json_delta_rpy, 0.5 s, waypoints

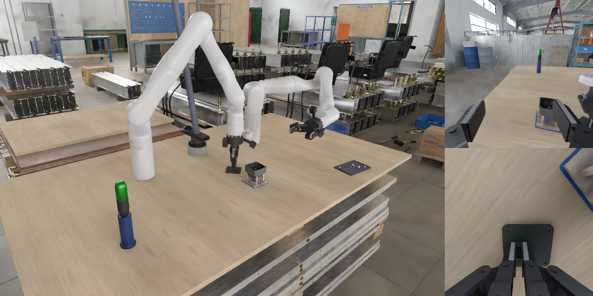R 261 19 31, 0 -1 -100, 67 -74 1, 7. L 469 211 195, 21 -98 0, -98 -21 0, 85. Camera 1218 -855 645, -71 59 -38, 64 77 1

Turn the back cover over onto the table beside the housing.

{"right": {"position": {"x": 0.0, "y": 0.0, "z": -2.0}, "grip": 0.21}, "left": {"position": {"x": 0.1, "y": -0.2, "z": 0.0}}}
